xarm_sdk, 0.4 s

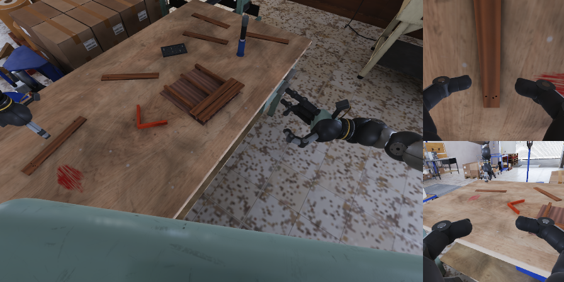R 470 -150 269, 2 100 0, 100 -2 0, 48, tips 0 -33 129, 23 103 129, 0 32 130, -23 103 129. L 432 717 97, 1 0 -100, -39 -92 -1, 48, tips 0 33 128, 23 -103 129, 0 -32 130, -23 -103 129. Base. Camera 121 11 700, 51 7 -86, 14 -99 0
right.set_servo_cartesian([470.2, -149.7, 269.4, 174.5, -90.0, 94.4])
right.set_gripper_position(323)
right.move_thumb(0.0, -33.4, 129.0)
right.move_index(23.0, 102.7, 128.8)
right.move_middle(0.0, 32.2, 130.5)
right.move_ring(-23.0, 102.5, 129.0)
left.set_servo_cartesian([432.4, 716.9, 97.1, -179.7, -0.3, -23.2])
left.set_gripper_position(322)
left.move_thumb(0.0, 33.4, 128.5)
left.move_index(23.0, -102.5, 129.3)
left.move_middle(0.0, -32.1, 130.3)
left.move_ring(-23.0, -103.0, 128.7)
base.move(0.0, 0.0, 0.0)

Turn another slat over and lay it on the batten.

right.set_servo_cartesian([470.8, -149.9, 270.7, 13.3, -89.9, 255.6])
right.set_gripper_position(325)
right.move_thumb(0.0, -33.6, 129.1)
right.move_ring(-23.0, 102.0, 129.6)
left.set_servo_cartesian([431.7, 723.8, 96.2, -179.2, 0.2, -18.5])
left.set_gripper_position(323)
left.move_thumb(0.0, 33.6, 128.5)
left.move_index(23.0, -101.9, 129.9)
left.move_middle(0.0, -32.8, 130.4)
left.move_ring(-23.0, -102.4, 129.0)
base.move(0.1, -0.1, 0.0)
